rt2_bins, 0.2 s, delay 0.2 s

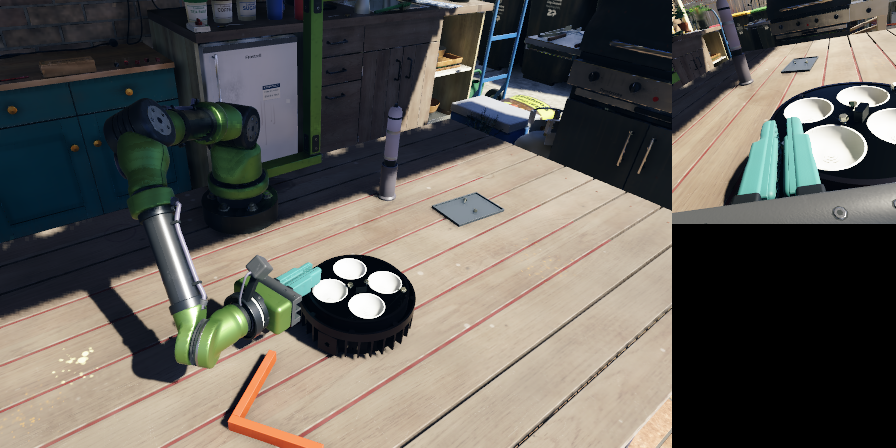R 363 -55 92, -26 96 -10, 97 26 0, 8. Camera 861 -393 590, -66 51 -55, 59 80 4

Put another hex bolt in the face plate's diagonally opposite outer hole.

0 128 128 128 128 128 128 192
